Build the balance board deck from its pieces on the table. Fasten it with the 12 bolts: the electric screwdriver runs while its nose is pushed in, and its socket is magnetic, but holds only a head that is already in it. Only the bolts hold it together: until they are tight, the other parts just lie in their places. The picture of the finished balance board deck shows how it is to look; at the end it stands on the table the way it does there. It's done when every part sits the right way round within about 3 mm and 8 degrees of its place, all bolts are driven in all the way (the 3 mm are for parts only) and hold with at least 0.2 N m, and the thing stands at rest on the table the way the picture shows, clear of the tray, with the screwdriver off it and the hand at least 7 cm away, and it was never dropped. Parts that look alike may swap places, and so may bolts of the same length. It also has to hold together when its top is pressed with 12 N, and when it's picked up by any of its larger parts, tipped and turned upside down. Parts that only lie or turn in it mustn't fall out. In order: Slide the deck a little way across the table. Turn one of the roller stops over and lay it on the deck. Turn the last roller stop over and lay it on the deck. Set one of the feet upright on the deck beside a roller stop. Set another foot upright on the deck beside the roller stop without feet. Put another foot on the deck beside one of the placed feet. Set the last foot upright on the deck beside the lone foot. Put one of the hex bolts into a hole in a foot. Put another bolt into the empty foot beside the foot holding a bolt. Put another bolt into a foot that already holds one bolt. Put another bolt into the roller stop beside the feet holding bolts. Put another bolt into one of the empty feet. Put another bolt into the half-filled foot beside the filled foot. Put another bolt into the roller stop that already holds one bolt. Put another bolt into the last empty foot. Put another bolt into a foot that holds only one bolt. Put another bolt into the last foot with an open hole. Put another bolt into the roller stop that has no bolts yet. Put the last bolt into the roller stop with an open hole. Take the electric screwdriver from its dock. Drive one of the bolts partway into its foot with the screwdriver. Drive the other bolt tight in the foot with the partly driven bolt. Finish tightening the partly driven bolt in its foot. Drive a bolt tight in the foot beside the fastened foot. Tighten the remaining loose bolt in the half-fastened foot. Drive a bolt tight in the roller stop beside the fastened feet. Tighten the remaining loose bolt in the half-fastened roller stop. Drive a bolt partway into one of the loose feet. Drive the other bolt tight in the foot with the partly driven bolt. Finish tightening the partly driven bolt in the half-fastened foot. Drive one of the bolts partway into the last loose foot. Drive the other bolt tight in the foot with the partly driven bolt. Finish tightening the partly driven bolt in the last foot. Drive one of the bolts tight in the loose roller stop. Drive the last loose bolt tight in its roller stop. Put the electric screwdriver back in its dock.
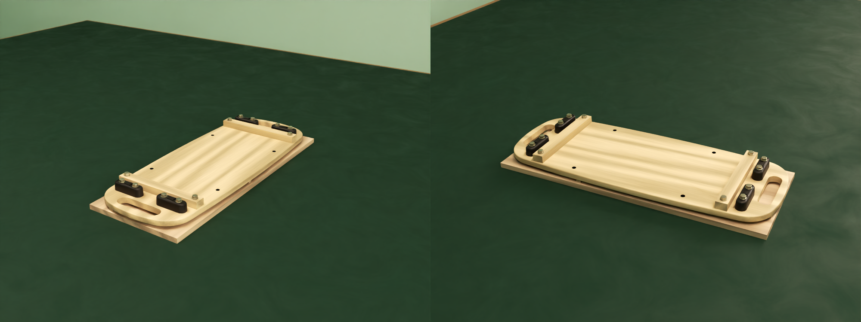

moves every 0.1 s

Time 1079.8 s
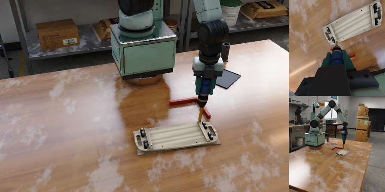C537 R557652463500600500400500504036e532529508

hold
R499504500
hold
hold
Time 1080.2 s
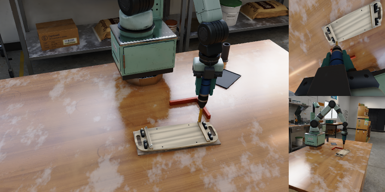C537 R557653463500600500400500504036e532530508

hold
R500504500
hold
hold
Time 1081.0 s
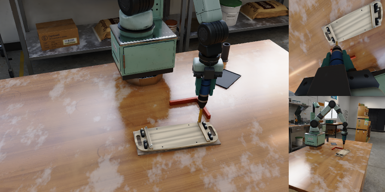C537 R557653463500600500400500504036e532530507

R500504500
hold
hold
R499504500
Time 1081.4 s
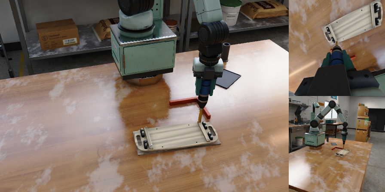C537 R557653463500600500400500504036e533530507

hold
hold
hold
R500504500
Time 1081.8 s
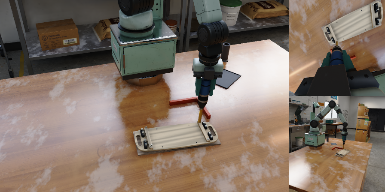C537 R557653463500600500400500504036e533530507

hold
hold
R499504500
hold
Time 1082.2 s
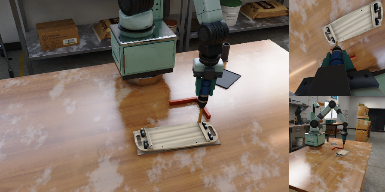C537 R557653463500600500400500504036e533530507

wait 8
R500502500
R500500500
R496499499500500497500
R490500497502500493500
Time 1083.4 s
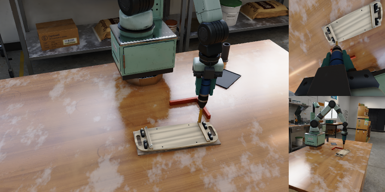C537 R556653463501600500400501504036e531529507

R485501495504500488500
R482502494505500486500
R480504493506500485500
R481506493506500485500
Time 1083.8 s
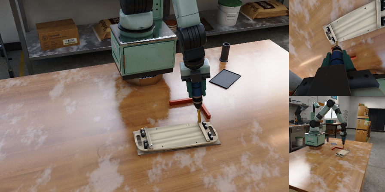C537 R549653460521597507402521505036e513529498

R481506494505500486500
R482506494504500487500
R487504496503500491500
R493499497
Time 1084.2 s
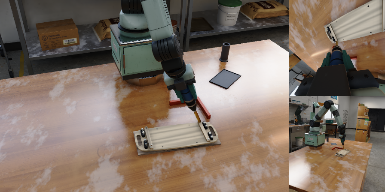C537 R543655458541590513409540508036e495534490

R501492500499499503500
R507485502498499507500
R505486502497500507500
R498490500498501505500
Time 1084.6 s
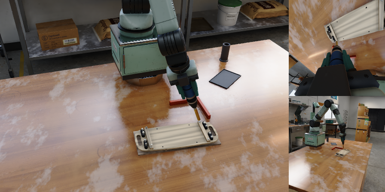C537 R544652459535593512406534506036e501530494

R485493495499501504500
R478491492499500505500
R469488489497500507500
R463486488496500509500
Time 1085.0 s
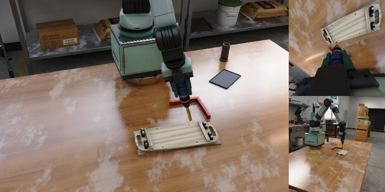C537 R536648456526596509404526506036e501527498

R458489486496500510500
R457493484496500510500
R457498484496500510500
R455500484496500510500
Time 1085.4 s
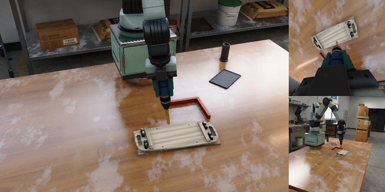C537 R518645450513599503401513505036e501525501

R459503485497500509500
R466504486497500508500
R477504490497500506500
R485504494498500504500
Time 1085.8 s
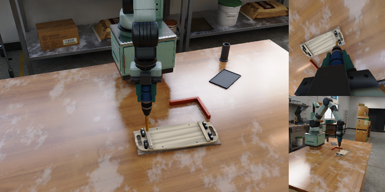C537 R504647445502600499400502504036e501526499

R491502497
R497500499
hold
hold
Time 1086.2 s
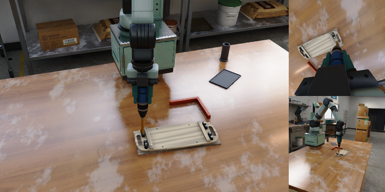C537 R502648444500600498400500504036e500527498

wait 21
R500499501
R500501504
R500502507
R501503508
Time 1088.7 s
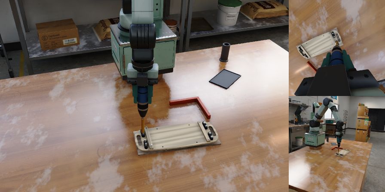C537 R502648446500600498400500504036e501526499

R501502506
R501501504
hold
hold
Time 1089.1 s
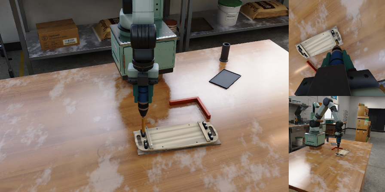C537 R502649447500600498400500504036e501526499

hold
hold
hold
R500499499
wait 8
R500500500
hold
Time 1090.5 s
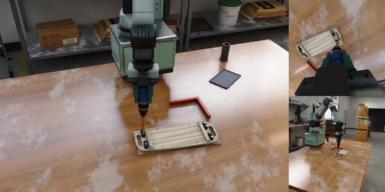C537 R502649447500600498400500504036e501526499

R500500500
R500500500
R500501500
hold
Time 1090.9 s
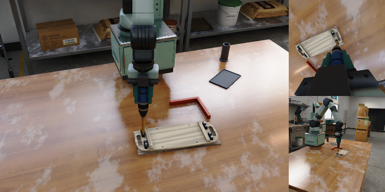C537 R502650447500600498400500504036e501527498

R500500499
R500500500
hold
R500501500
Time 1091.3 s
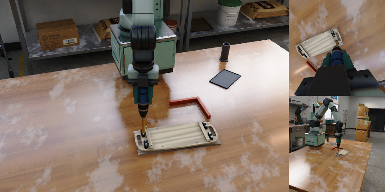C537 R502650447500600498400500504036e501527498

hold
hold
hold
hold
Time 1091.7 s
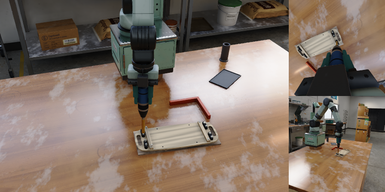C537 R502650447500600498400500504036e501527498

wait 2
R500500500500499500500
R500500500500492500500
R500500500500485500500
R500500500500481500500
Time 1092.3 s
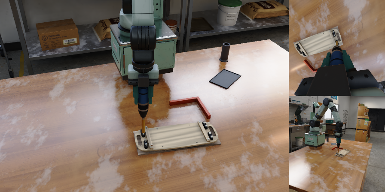C537 R502650447500600498400500494036e500527498

R500500500500481500500
R500500500500480500500
R500500499500480500500
R500500499500480500500
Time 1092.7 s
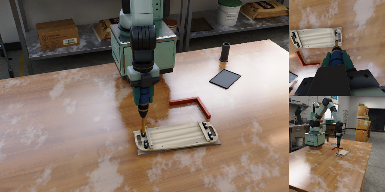C537 R502650447501600498406500466036e497527498

R500500500500481500500
R500500500500481500500
R500500500500481500500
R500500500500481500500
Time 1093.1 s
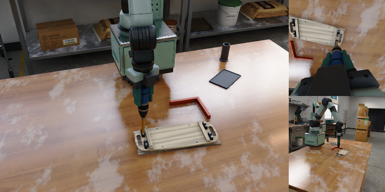C537 R503650447501600499417500445036e494527497

R500500500500480500500
R500501500500481500500
R500500500500481499500
R500500500500481499500
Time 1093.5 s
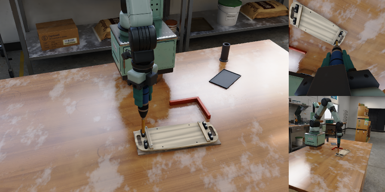C537 R503650447501600499438500422036e491527497

R500500500500480500500
R501500500500480500500
R500500500500482499500
R500500500500489499500
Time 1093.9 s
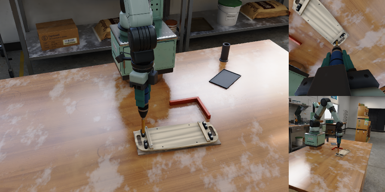C537 R503650447502600499462500408036e488528497

hold
hold
hold
hold
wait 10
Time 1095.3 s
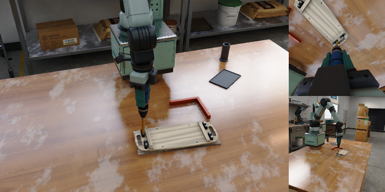C537 R503650447502600499465500406036e488528497

R500502500
hold
R500502500
R500502500
R501503500
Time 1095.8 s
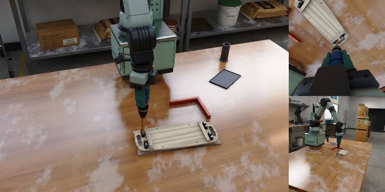C537 R502651447502600500465500406036e487528497

hold
hold
hold
R500503500
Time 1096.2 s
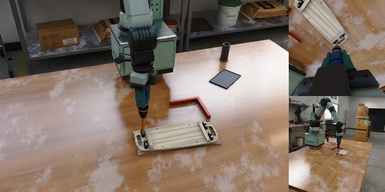C537 R503651447501600500465500406036e488528496

hold
hold
hold
hold
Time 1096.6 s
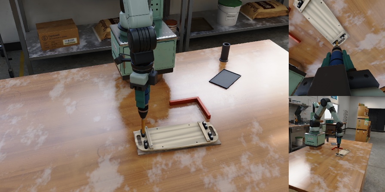C537 R503651447502600500465500406036e488528496

R500503500
hold
hold
R501503500
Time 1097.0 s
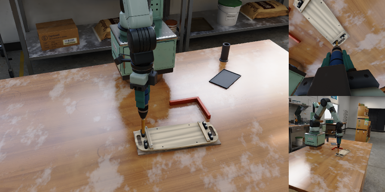C537 R502651447502600500465500406036e487529496

hold
hold
hold
hold
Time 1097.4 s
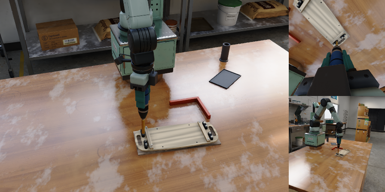C537 R503651447501600500465500406036e488529496

hold
hold
hold
R500501500
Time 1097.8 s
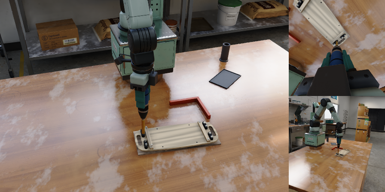C537 R503651447501600500465500406036e488529496

R500500500
R503499504497500501500
R506499509492500504500
R510500514488500506500
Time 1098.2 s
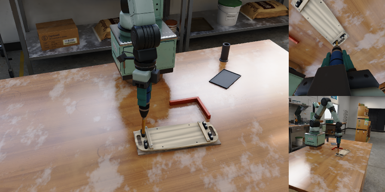C537 R504651449498600493465492407036e491526498

R511501516487500507500
R511502516487500507500
R510502514489500505500
R509502513491500504500
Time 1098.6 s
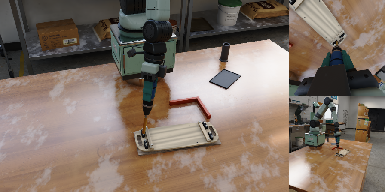C537 R508652455488596475467472410036e511523506

R508503513492500505500
R507503512492500505500
R506502511492500505500
R504500507494500503500
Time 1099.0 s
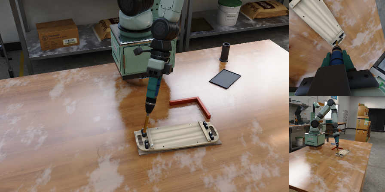C537 R511653460481591463470459414036e535527515

R501496502
R497491496502500499500
R495487492506500497500
R494487492507500497500
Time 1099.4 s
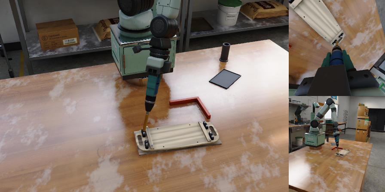C537 R510651459483593466469462413036e530524515

R495492493506500497500
R496496494506499496500
R495496492508500495500e455497484
R494496489511500494500
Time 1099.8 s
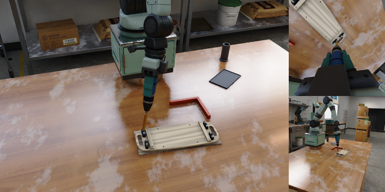C537 R508648456488596476467473409036e511520510

R494497489514500492500
R494497489513500492500
R495498490511500492500
R497500493509500494500
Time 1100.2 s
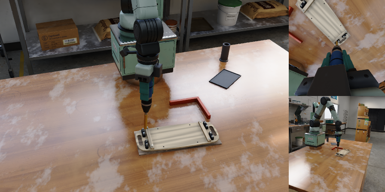C537 R505648451500600496465496406036e493523502

R497499496506500497500
hold
R499499500500500499500
hold
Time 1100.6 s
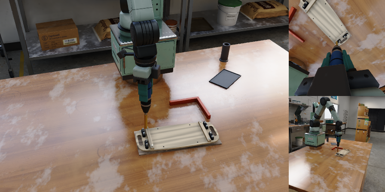C537 R505648451502600499465500406036e489525500

R500499500500500500500
hold
hold
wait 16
R498500501
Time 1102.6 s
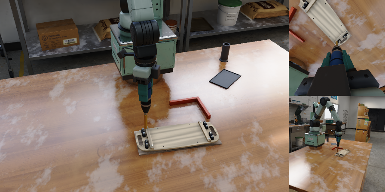C537 R505648451502600499465500406036e489525500

R495502502
R494503503
R494502503
hold
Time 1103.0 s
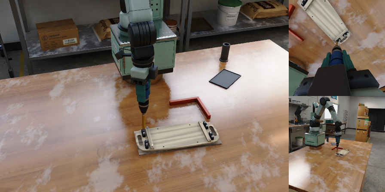C537 R503649452502600499465500406036e488525500

hold
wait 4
R499499500
hold
R499499500
